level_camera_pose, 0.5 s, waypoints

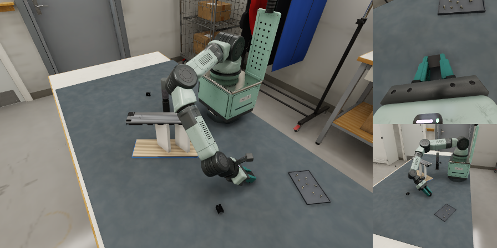R 261 698 498, 72 64 25, 33 0 -94, 27. Camera 1482, 0 65 76, 100 0 0
R565675374572564525533500406027

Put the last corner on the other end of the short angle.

R563666376562576520536495407001
